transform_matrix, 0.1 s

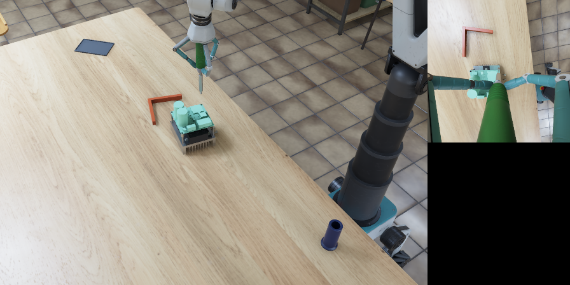R 475 -440 225, -1 -5 -100, -74 67 -2, 22, tips 0 -17 165, 14 9 165, -15 10 166. Base. Camera 1096 591 1141, -38 -58 -72, -84 54 1
matrix: -0.671 -0.742 -0.009 0.475 -0.741 0.670 -0.045 -0.440 0.039 -0.024 -0.999 0.225; gripper: 0.022; thumb: 0.000 -0.017 0.165; index: 0.014 0.009 0.165; middle: -0.015 0.010 0.166
base: 0.000 0.000 0.000

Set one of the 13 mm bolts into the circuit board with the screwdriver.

matrix: -0.671 -0.742 0.002 0.474 -0.741 0.670 -0.042 -0.437 0.029 -0.030 -0.999 0.195; gripper: 0.008; thumb: 0.000 -0.003 0.156; index: -0.008 -0.002 0.150; middle: 0.007 0.000 0.153
